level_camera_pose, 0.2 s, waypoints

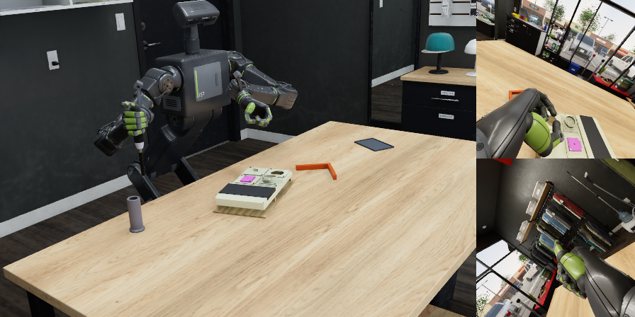R -285 387 1554, 69 -11 -72, -72 -10 -68, 0, tips 54 100 77, 22 32 65, 5 28 63, -11 26 61, -27 37 70. L 38 527 1911, -16 52 -84, -99 -4 16, 2, tips 18 -35 106, 18 -59 108, 6 -44 74, -10 -40 66, -21 -39 60. Base. Camera 731, -2 32 95, 100 6 0
R429597639569489428428490432000t500500500i500500500m500500500r500500500l500500500 L509632728484552416401496516002t500500500i500500500m500500500r500500500l500500500 B500500500

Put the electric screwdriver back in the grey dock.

R429597640569490429428491431000i500502498m500505495r500502495l500501499 Lt500499500m500500499l500500499 B502496500
